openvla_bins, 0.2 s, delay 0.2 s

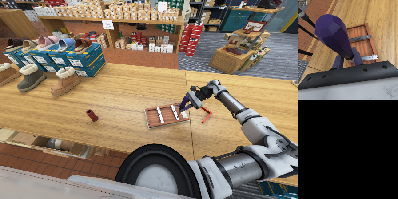R 209 56 653, -71 57 40, -25 -74 62, 27. Base. Head 9 50. Camera 693, 0 -64 -77

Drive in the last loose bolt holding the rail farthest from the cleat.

129 129 129 128 128 128 0 128 128 128 128 128
